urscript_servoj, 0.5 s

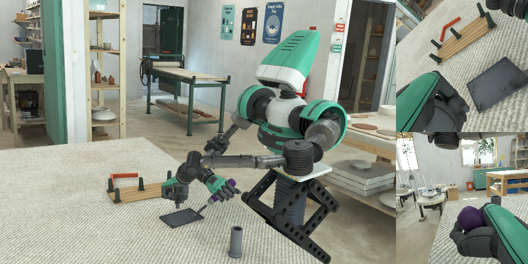R joints 33 28 -49 100 105 -61 -28, 330 84 83, -58 52 -62, 37 85 37, 0, tips 35 62 103, 20 35 71, 5 36 68, -9 33 63, -22 31 60. L joints 87 32 -88 70 111 -58 -53, 585 71 95, 0 1 -100, -15 99 1, 0, tips 21 -44 81, 17 -47 124, 6 -43 74, -10 -40 66, -22 -39 60. Torso joints 228. Base. Camera 1120 1154 686, -47 -84 -25, -88 48 5
servoj([0.5719, 0.4845, -0.8506, 1.7425, 1.8274, -1.0561, -0.4945]) # right
rq_move(255) # right
set_thumb([0.035, 0.062, 0.103]) # right
set_index([0.020, 0.035, 0.071]) # right
set_middle([0.005, 0.036, 0.068]) # right
set_ring([-0.009, 0.033, 0.063]) # right
set_little([-0.022, 0.031, 0.060]) # right
servoj([1.5219, 0.5650, -1.5379, 1.2266, 1.9373, -1.0063, -0.9197]) # left
rq_move(255) # left
set_thumb([0.021, -0.044, 0.081]) # left
set_index([0.017, -0.047, 0.124]) # left
set_middle([0.006, -0.043, 0.074]) # left
set_ring([-0.010, -0.040, 0.066]) # left
set_little([-0.022, -0.039, 0.060]) # left
set_torso([0.228])
set_base([0.000, 0.000, 0.0000])

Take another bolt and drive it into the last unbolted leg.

servoj([0.5714, 0.4759, -0.8506, 1.7163, 1.8257, -1.0584, -0.5202]) # right
set_thumb([0.034, 0.065, 0.102]) # right
set_index([0.022, 0.045, 0.054]) # right
set_middle([0.006, 0.045, 0.057]) # right
set_ring([-0.010, 0.044, 0.054]) # right
set_little([-0.022, 0.042, 0.049]) # right
servoj([1.5216, 0.5656, -1.5377, 1.2275, 1.9373, -1.0056, -0.9200]) # left
set_index([0.017, -0.048, 0.125]) # left
